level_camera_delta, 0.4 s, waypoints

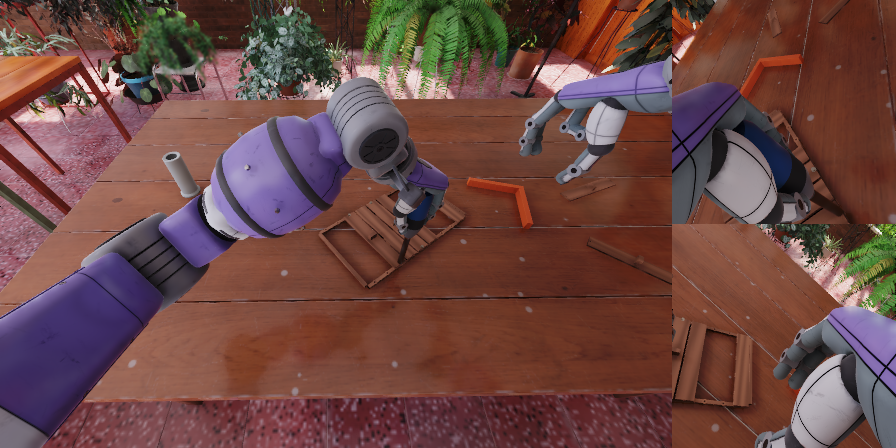R 296 224 305, 0 100 0, -22 0 98, 48, tips 15 15 124, 24 78 125, 6 78 125, -10 40 66. L 129 338 290, 0 100 -2, -86 -1 -51, 26, tips 18 -26 124, 20 -68 125, 4 -66 124, -12 -64 122. Base. Head -1 50. Camera 478, 0 77 64, 100 0 0

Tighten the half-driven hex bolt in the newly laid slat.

R500501501500500500499t500500500i500500500r500500500 L499513500499500501485t501470489i499518495m500504499r500500500 B500500500 E499500
